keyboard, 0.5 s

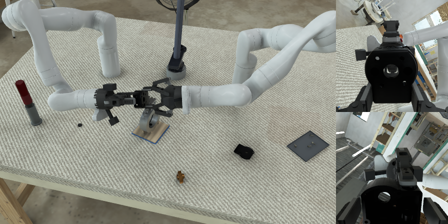R -106 714 787, 95 -22 -23, 31 49 81, 82. L -66 717 796, -95 22 22, -7 -83 55, 49. Camera 989, 0 70 71, 100 0 0

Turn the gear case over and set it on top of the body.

R> x10 L> x10
